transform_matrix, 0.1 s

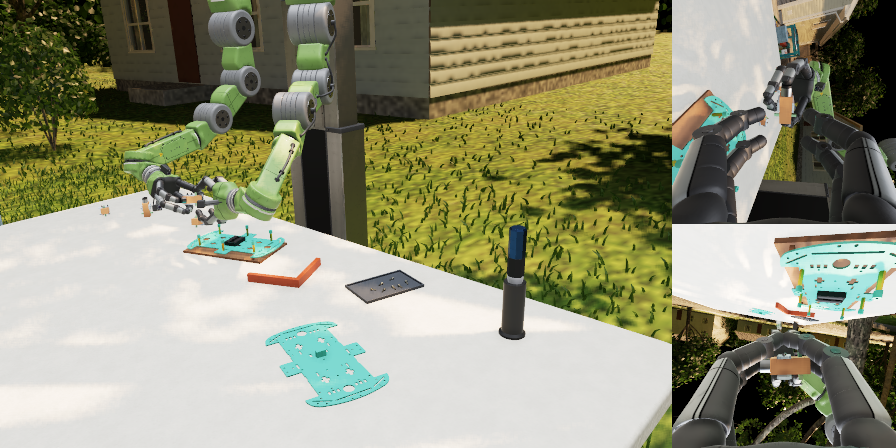R 487 110 126, -3 94 -33, -98 -10 -19, 0, tips 18 -6 145, 18 5 145, -18 36 146, -18 -37 146. L 470 184 147, 0 -98 -18, -17 -17 97, 41, tips 18 29 147, 18 -29 146, -18 -29 146, -18 29 146. Base. Camera 1157 1428 550, -64 -70 -33, -72 69 -5
right matrix: 0.215 -0.976 -0.034 0.487 -0.316 -0.102 0.943 0.110 -0.924 -0.193 -0.331 0.126; gripper: 0.000; thumb: 0.018 -0.006 0.145; index: 0.018 0.005 0.145; middle: -0.018 0.036 0.146; ring: -0.018 -0.037 0.146
left matrix: 0.986 -0.169 0.000 0.470 -0.029 -0.174 -0.984 0.184 0.167 0.970 -0.176 0.147; gripper: 0.041; thumb: 0.018 0.029 0.147; index: 0.018 -0.029 0.146; middle: -0.018 -0.029 0.146; ring: -0.018 0.029 0.146
base: 0.000 0.000 0.000

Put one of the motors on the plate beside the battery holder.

right matrix: 0.215 -0.976 -0.034 0.487 -0.316 -0.102 0.943 0.110 -0.924 -0.193 -0.330 0.126; thumb: 0.018 0.008 0.139; index: 0.018 -0.015 0.134; middle: -0.018 0.012 0.141; ring: -0.018 -0.013 0.141
left matrix: 0.986 -0.168 0.000 0.470 -0.029 -0.173 -0.984 0.179 0.166 0.970 -0.176 0.146; gripper: 0.042
